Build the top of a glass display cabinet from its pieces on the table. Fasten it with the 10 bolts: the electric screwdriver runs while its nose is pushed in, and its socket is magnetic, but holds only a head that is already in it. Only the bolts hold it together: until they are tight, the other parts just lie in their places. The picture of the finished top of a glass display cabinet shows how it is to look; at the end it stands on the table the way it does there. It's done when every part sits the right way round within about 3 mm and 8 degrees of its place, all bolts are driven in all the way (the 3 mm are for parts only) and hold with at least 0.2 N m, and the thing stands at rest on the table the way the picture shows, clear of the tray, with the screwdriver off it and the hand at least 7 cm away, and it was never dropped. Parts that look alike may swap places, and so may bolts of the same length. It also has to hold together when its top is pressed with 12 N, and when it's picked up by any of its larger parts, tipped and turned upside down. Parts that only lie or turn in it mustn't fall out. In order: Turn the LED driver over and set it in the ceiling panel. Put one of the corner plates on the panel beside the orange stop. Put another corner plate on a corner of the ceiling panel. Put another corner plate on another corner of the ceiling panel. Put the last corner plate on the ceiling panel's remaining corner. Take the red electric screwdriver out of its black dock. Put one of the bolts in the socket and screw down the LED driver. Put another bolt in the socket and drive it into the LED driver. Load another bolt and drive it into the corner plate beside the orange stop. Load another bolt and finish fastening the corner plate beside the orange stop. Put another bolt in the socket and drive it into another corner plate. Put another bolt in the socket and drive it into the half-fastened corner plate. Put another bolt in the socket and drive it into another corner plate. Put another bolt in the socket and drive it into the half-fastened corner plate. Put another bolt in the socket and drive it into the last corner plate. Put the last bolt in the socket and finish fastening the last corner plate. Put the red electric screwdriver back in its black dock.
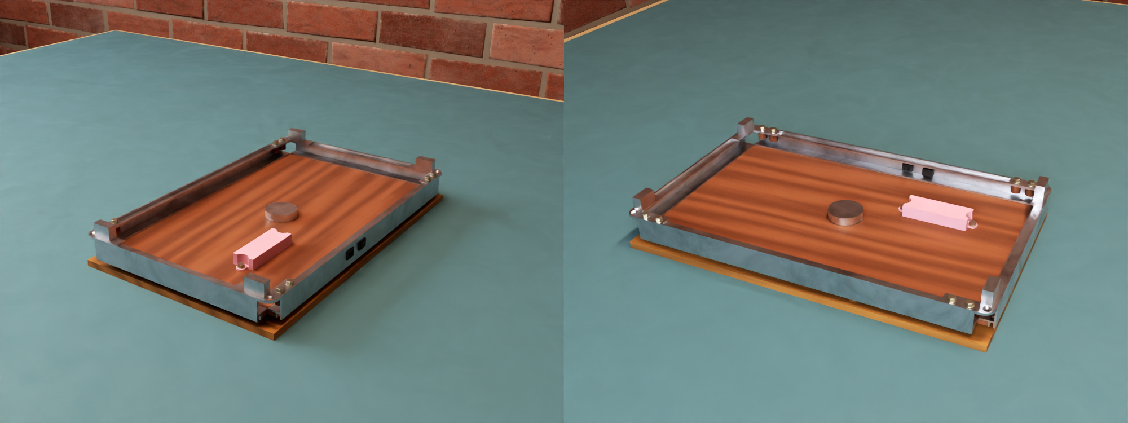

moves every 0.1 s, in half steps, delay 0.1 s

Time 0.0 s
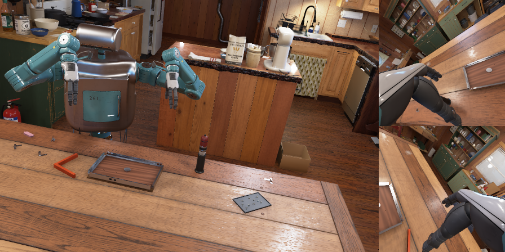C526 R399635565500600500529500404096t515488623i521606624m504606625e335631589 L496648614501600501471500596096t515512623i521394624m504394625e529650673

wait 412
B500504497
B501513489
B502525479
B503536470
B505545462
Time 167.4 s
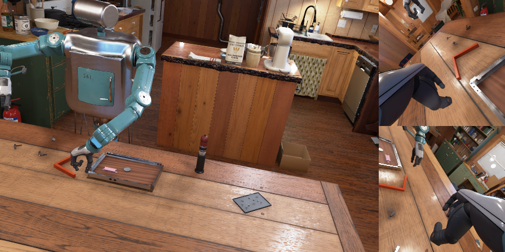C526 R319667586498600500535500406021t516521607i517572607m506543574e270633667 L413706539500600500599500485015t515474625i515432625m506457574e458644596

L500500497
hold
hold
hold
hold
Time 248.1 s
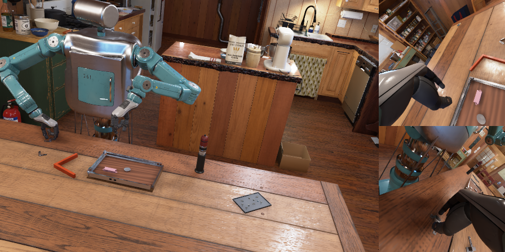C526 R347724628500600499600500499013t515527624i515566626m506544574e277652675 L448667565502600500564499577015t515474625i515432625m506457574e519638624

R500506500
R500504500
hold
R499504501
R499506501
R500500500
hold
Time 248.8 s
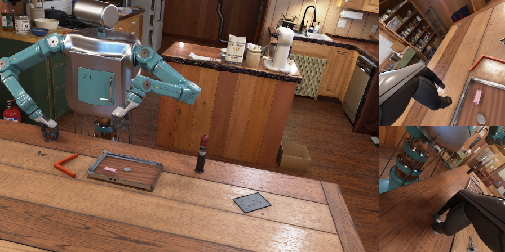C526 R347724628500600499600500499013t515527624i515566625m506544574e277652675 L448667565502600500564499577015t515474625i515432625m506457574e519638624

R500500500
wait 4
Rt500501500i500499500
R497498500t501505499i501495499m500500499
Rt501507498i501493498m500500497
Rt501507499
Rt500504499i500497499m500500497
Rm500500497
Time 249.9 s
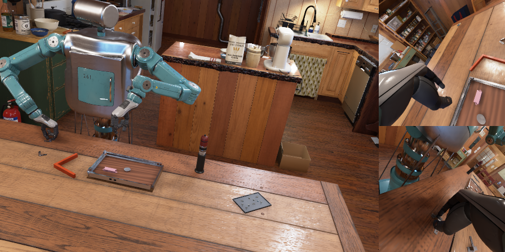C526 R347724628500600499600500499003t516534623i516560624m507544571e277652675 L448667565502600500564499577015t515474625i515432625m506457574e519638624

Rt499495501i499504501m500500502
Ri499505502m500499504
Rt499498502i499503502m500500504
Rt500503501i500498501
Rt500505500i501495500
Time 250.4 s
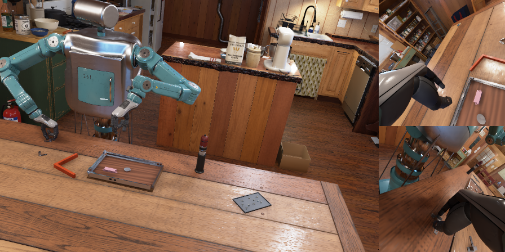C526 R347724628500600499600500499008t515530624i515564625m507543574e277652675 L448667565502600500564499577015t515474625i515432625m506457574e519638624

Rt500507500i501494500
Rt500506500i501494500
Rt500505500i500494500
Rt500501499i500497499
Rt501505498i501495498m500500499
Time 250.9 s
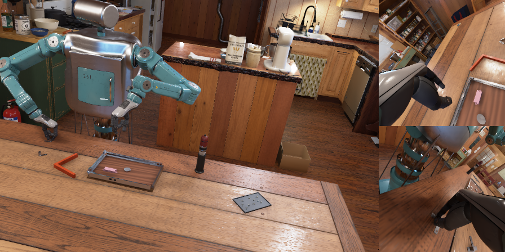C526 R347724628500600499600500499000t515537625i516557626m507544574e277652675 L448667565502600500564499577015t515474625i515432625m506457574e519638624

R500500500t500508497i501493497m500500497
Rt501508498
Rm500500497
Rm500500497
Rm500500497
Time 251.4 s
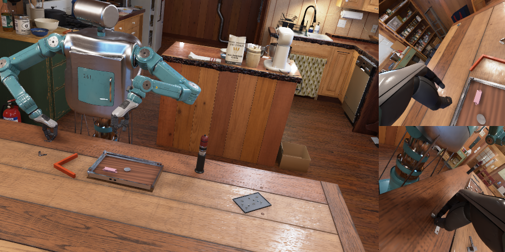C526 R347724628500600499600500499000t515538624i516556625m507544571e277652675 L448667565502600500564499577015t515474625i515432625m506457574e519638624

Rm500500497
Rm500500497
Rm500500497
Rm500500497
Rm500501498
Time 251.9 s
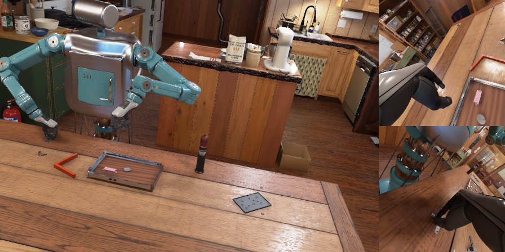C526 R347724628500600499600500499000t515538625i516556625m507544566e277652675 L448667565502600500564499577015t515474625i515432625m506457574e519638624

hold
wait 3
R502488496
R502466487
R504450472500502500500
R507446454
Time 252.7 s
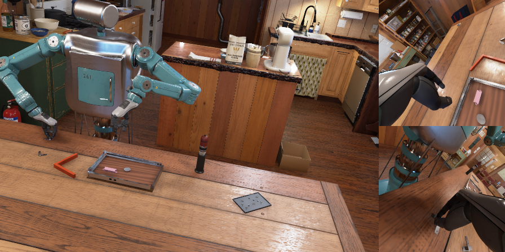C526 R347719626500600499600500499000t515538625i516556625m507545564e276651674 L448667565502600500564499577015t515474625i515432625m506457574e519638624

R512446435500502500500
R515446421500504500500
R514450414500504500500
R514458412500504500500
R515468409500506500500
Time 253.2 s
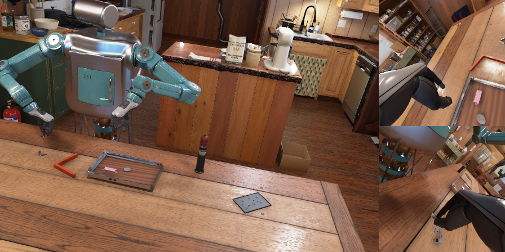C526 R351705605500600499600500496000t515538625i516556625m507545564e282652659 L448667565502600500564499577015t515474625i515432625m506457574e519638624

R515480406500508500500
R513494407499508501500
R514508412499510501500
R513516419499510501500
R511520425499510501500
